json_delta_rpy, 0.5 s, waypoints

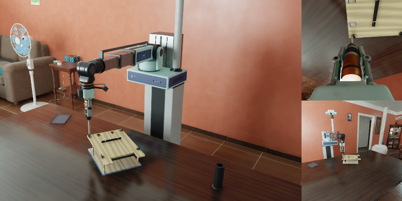R 774 117 221, 0 0 -100, 51 86 0, 34. Base. Camera 1729 1131 792, -78 -52 -35, -56 83 3

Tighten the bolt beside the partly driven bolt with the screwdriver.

{"arm": {"position": {"x": 0.0, "y": 0.0, "z": 2.0}, "rotation": {"roll": 0.1, "pitch": -0.3, "yaw": -0.1}, "grip": 0.00}, "base": {"forward": 0.0, "left": -0.3, "turn_left": 0.0}}
